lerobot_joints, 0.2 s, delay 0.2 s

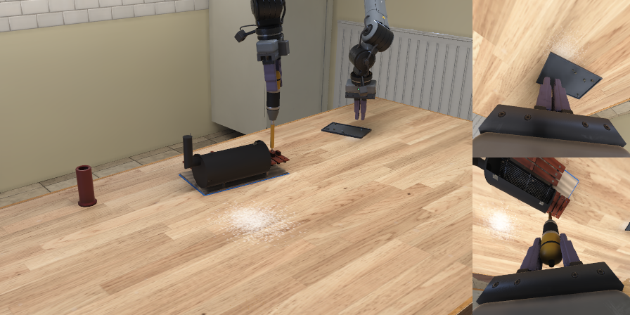R joints 71 45 -103 111 -63 -26 121, 389 -189 268, 10 6 -99, -51 86 0, 35. L joints 36 37 -84 77 -59 -39 -116, 328 272 70, -8 17 -98, -85 -53 -3, 8. Torso joints 664. Base. Camera 1435 -1183 647, -71 59 -38, 64 77 -1
{"right_j1.pos": 70.7, "right_j2.pos": 44.9, "right_j3.pos": -103.4, "right_j4.pos": 111.3, "right_j5.pos": -63.0, "right_j6.pos": -25.7, "right_j7.pos": 121.0, "right_grip.pos": 38, "left_j1.pos": 36.3, "left_j2.pos": 36.7, "left_j3.pos": -84.5, "left_j4.pos": 76.6, "left_j5.pos": -59.5, "left_j6.pos": -38.6, "left_j7.pos": -116.4, "left_grip.pos": 9, "t1.pos": 663.9, "forward.pos": 0.0, "left.pos": 0.0, "turn_left.pos": 0.0}

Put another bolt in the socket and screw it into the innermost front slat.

{"right_j1.pos": 69.4, "right_j2.pos": 44.5, "right_j3.pos": -103.8, "right_j4.pos": 109.8, "right_j5.pos": -61.4, "right_j6.pos": -26.3, "right_j7.pos": 119.5, "right_grip.pos": 0, "left_j1.pos": 37.0, "left_j2.pos": 27.2, "left_j3.pos": -87.5, "left_j4.pos": 58.0, "left_j5.pos": -68.9, "left_j6.pos": -39.9, "left_j7.pos": -116.0, "left_grip.pos": 10, "t1.pos": 664.1, "forward.pos": 0.0, "left.pos": 0.1, "turn_left.pos": 0.0}
